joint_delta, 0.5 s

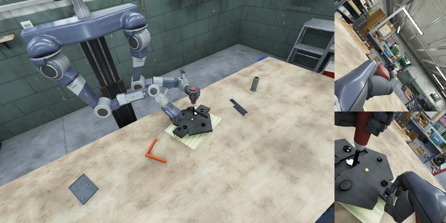R joints -63 27 -8 68 -23 -68 48, 333 239 106, -1 1 -100, 90 44 -1, 1, tips 18 35 107, 19 59 108, 6 43 74, -10 41 65, -21 39 60. L joints 34 -12 32 86 108 -83 -17, 353 341 248, 63 -77 11, -76 -64 -10, 0, tips 36 -63 102, 20 -34 73, 5 -33 72, -9 -29 67, -21 -29 65. Torso joints 684. Base. Camera 941 -76 829, -67 30 -68, 50 86 -12

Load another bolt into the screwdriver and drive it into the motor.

R515374521663422383626499t500500500i500500500m500500500r500500499l500500499 L500500499491503499497501t497497499i502491482m501489482r498486487l499489482 B500500500
